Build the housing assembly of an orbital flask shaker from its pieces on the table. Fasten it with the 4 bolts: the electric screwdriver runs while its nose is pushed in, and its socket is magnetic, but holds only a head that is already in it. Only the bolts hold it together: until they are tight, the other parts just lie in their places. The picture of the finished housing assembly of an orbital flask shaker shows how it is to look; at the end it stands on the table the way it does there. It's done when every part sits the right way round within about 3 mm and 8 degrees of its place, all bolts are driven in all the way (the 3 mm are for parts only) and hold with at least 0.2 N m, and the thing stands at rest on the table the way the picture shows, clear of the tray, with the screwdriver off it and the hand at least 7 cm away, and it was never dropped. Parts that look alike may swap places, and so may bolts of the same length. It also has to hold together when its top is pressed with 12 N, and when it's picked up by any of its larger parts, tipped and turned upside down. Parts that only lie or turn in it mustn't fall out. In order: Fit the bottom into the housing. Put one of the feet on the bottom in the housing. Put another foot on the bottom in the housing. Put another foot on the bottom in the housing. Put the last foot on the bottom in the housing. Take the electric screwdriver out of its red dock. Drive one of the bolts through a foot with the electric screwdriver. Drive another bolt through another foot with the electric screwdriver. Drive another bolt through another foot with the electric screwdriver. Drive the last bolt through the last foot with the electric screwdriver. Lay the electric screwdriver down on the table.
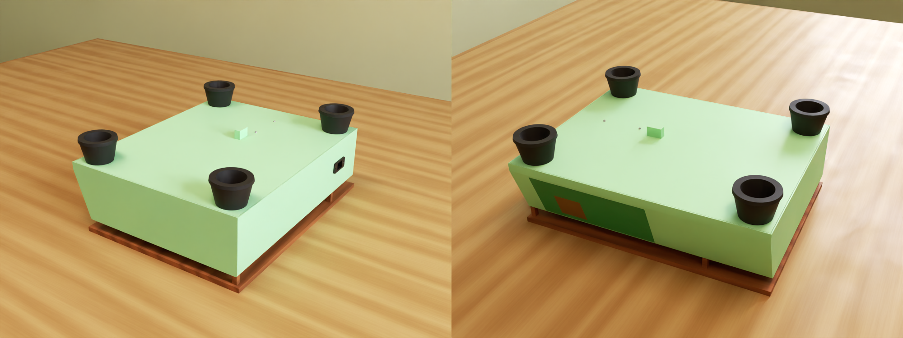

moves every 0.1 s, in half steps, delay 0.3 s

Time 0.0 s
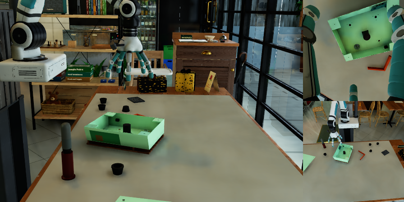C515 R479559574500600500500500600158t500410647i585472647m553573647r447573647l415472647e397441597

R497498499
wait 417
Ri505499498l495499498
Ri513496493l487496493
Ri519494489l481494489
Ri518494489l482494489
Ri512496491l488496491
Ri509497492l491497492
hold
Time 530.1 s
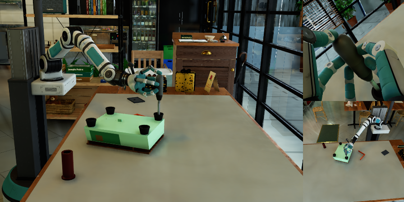C515 R509577606587504450492599494055t500448645i520494646m518520644r478515643l480490645e393532706

Rt499527492
Rt499527492
R499498503501500497500t499527492
Rt499527492
Rt499527492r538496482
Rt499527492
Rt499527492
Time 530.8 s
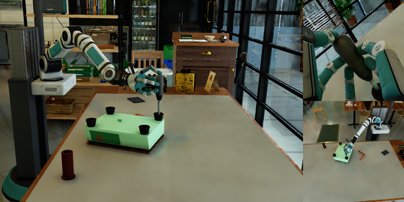C515 R509577606587504450492599494055t500448645i520494646m518520644r478515643l480491645e393532706

Rt499527492
Rt499527492
Rt499527492
Rt499527492
R497500502t499527492
R491502504t499527492
R489504502t499527492
R492504503t499527492
R497504502t499527492
Rt499527492
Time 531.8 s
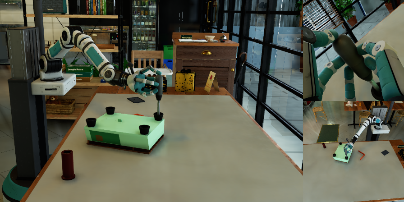C515 R508578606587503450493600494055t500448645i520494646m518520644r478515643l480490645e392532706

R497504502t499527492
R497506502t499527492
Rt499527492
R498506501t499527492
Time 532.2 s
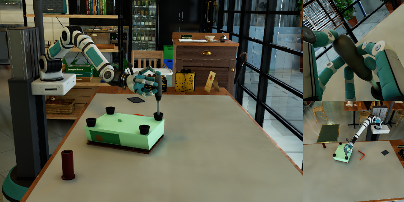C515 R508578606587503451493600493055t500448645i520494646m518520644r478515643l480490645e392532706

Rt499527492
R498506501t499527492
Rt499527492
R498506504t499527492
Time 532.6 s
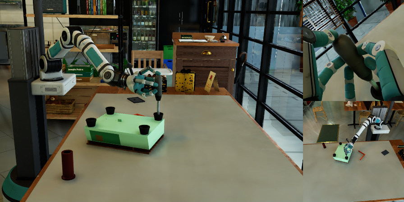C515 R508578606587503451493600493055t500448645i520494646m518520644r478515643l480490645e392532706

Rt499527492
R498506501t499527492
Rt499527492
Rt499527492
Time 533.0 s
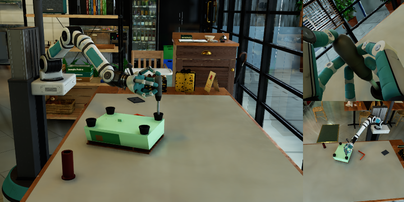C515 R508578606587503451493600493055t500448645i520494646m518520644r478515643l480490645e392532706

R498508501t499527492
Rt499527492
Rt499527492
Rt499527492
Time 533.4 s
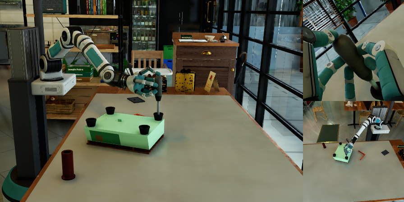C515 R508579606587503451493600493055t500447645i520494646m518520644r478515643l480490645e392532706

Rt499527492
Rt499527492
Rt499527492
Rt499527492
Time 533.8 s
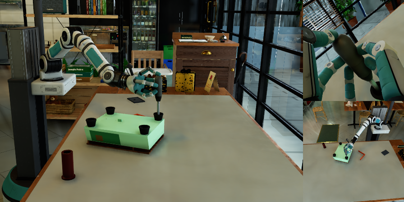C515 R508579606587503451493600493055t500447645i520494646m518520644r478515643l480490645e393532706

R497506502t499527492
Rt499527492
R498508501t499527492
Rt499527492
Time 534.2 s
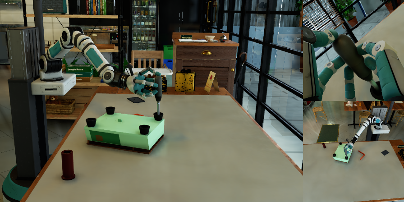C515 R508579606587503451493600493055t500448645i520494646m518520644r478515643l480490645e392532706

Rt499527492
Rt499527492
Rt499527492
Rt499527492
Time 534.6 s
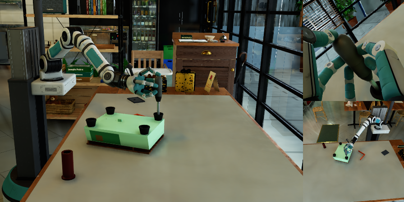C515 R508579606587503451493600493055t500447645i520494646m518520644r478515643l480490645e393533706

Rt499527492
R497508502t499527492
Rt499527492
R498506501t499527492
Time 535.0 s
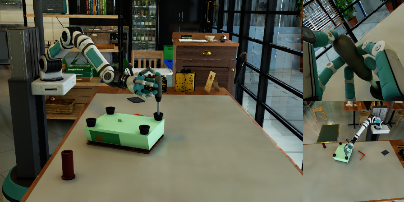C515 R508579606587503451493600493055t500448645i520494646m518520644r478515643l480490645e393533706

Rt499527492
Rt499527492
R497508502t499527492
Rt499527492
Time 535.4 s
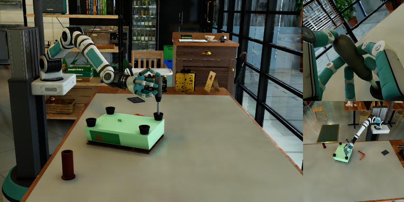C515 R508579606587503451493600493055t500447645i520494646m518520644r478515643l480490645e393533706

R498506501t499527492
Rt499527492
Rt499527492
R497508502t499527492
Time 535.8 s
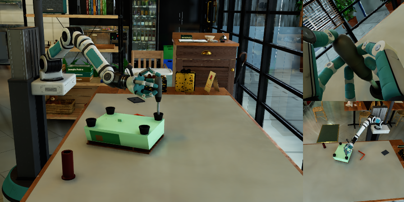C515 R508580606587503451493600493055t500447645i520494646m518520644r478515643l480490645e393533706

Rt499527492
Rt499527492
Rt499527492i455499462m464489478l543503462
R498508501t499527492
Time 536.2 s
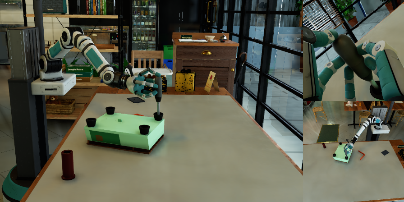C515 R508580606587503451493600493055t500448645i521494647m519520645r478515642l481491644e393533706

Rt499527492
Rt499527492
Rt499527492
Rt499527492
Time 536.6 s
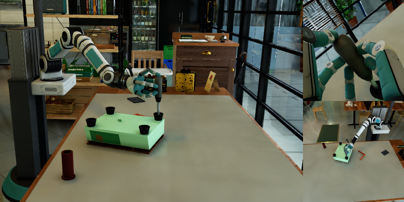C515 R508580606587502451493600493055t500447645i521494646m519520644r478514642l481490644e393533706

Rt499527492
Rt499527492l543503463
Rt499527492
Rt499527492
Rt499527492
Rt499527492
Rt499527492
Rt499527492
Rt499527492
Rt499527492
Rt499527492
Rt499527492
Rt499527492l543502463
Rt499527492
Rt499527492
R498506501t499527492
R498500501t499527492
R498490501t499527492
R498476501t499527492
R498462504t499527492
R498440504t499527492
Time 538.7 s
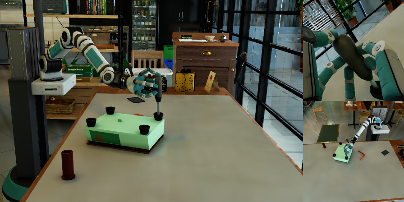C515 R508579606587503451493600494055t500448645i521494646m519520644r478515642l481490644e392532706

R495438503l543501464
R497466502t499526492
R498486501t499526492m464488478
hold
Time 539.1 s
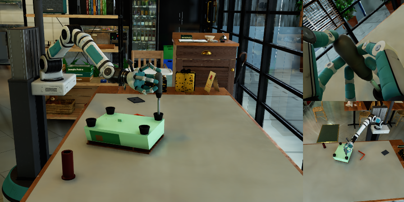C515 R508571606587503451493600494055t500448645i521494646m518521645r478515643l481491644e391528708

hold
Rt499526493
Rt499526493
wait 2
Rt499526492
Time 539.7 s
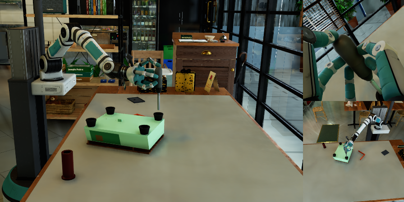C515 R508569606587503451493600494055t500448645i521494646m518521645r478515643l480491645e390528708

Rt499526492
Rt499526492
Rt499526492
Rt499526492
Rt499526492
Rt499526492
Rt499526493
Rt499526492m463488477
Rt499526492
Rt499526493
Rt499526493
Rt499526493l543501465
Rt499526492
Rt499526492
Rt499526493
Rt499526493
Rt499526493
Rt499526492
Rt499526492m463487477
Rt499526493
Rt499526493
Rt499526493
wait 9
Rt499526492
Rt499526492
Rt499526493
Rt499526493
Rt499526492
Rt499526492
Rt499526493
Rt499526493
Rt499526493
hold
hold
hold
hold
hold
hold
Rl543500466
hold
hold
Rt499526492
Rt499526492
Rt499526492
Rt499526492
Rt499526492
Rt499526492
Rt499526492
Rt499526492
Rt499526492
Rt499526492
Rt499526492m464487476
Rt499526492
Rt499526492
Rt499526492
Rt499526492
Rt499526492
Rt499526492
Rt499526492
Rt499526492
Rt499526492
Rt499526492
Rt499526492
Rt499526492r539495481
Rt499526492
Rt499526492
Rt499526492
Rt499526492
Rt499526492
Rt499526492
Rt499526492
Rt499526492
Rt499526492
Rt499526492
Rt499526492
Rt499526492
Rt499526492
Rt499526493
Rt499526493
Rt499526492
Rt499526492
Rt499526493
Rt499526493
Rt499526493
Rt499526492
Rt499526492
Rt499526493
Rt499526493
Rt499526493
Rt499526493
Rt499526493
Rt499526492
Rt499526492
Rt499526493
Rt499526493
Rt499526493
Rt499526492
Rt499526492
Rt499526493
Rt499526493
Rt499526492
Rt499526492
Rt499526492
Rt499526493
Rt499526493
Rt499526492
Rt499526492
Rt499526492
Rt499526492
Rt499526492
Rt499526492
Rt499526493
Rt499526493
Rt499526492
Rt499526492
Rt499526492
Rt499526492
R498496508t499526492
R499496532499496506500t499526492
R498496560499490513500t499526492
R499502587499486517500t499526492
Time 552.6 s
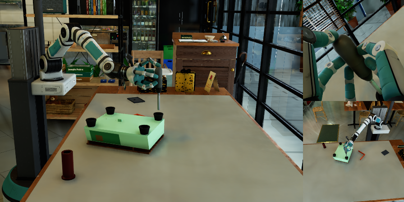C515 R508569606587503450493600494055t500448645i521494646m518521644r478515643l480491645e390527708

R501510602500484519500t499526492
R502514606500484522500t499526493
R500514604500482522500t499526493
R502518603500482522500t499526493l543501466
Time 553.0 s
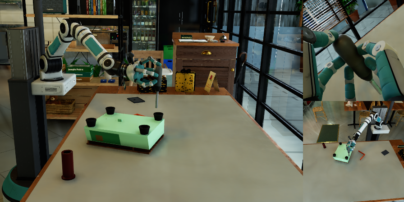C515 R508570621590512457483598492055t500448645i520494646m518521644r478515643l480491645e387518716

R502522603500482522500t499526493
R502522606500482522500t499526493
R502522606500482522500t499526493
R500522604500482522500t499526493
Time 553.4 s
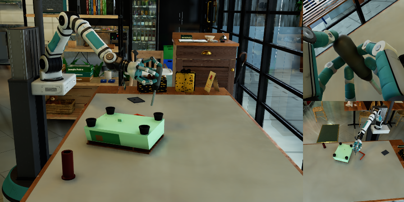C515 R508575644591526468469594489055t500448645i520494646m518521644r478515643l480491645e384510726

R501522602500484522500t499526493
R503522600500484522500t499526493
R504522599500482522500t499526493
R501522602500482522500t499526493m464487477
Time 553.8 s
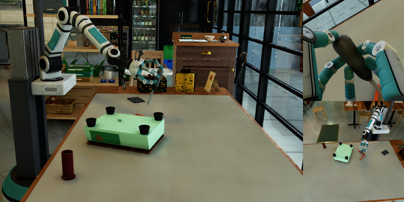C515 R508581667589541480456588483055t500448645i520494646m518521644r478515643l480491645e381504734

R500520604500482522500t499526493
R500520604500484522500t499526493
R503522600501484521500t499526493
R505524597501482521500t499526493
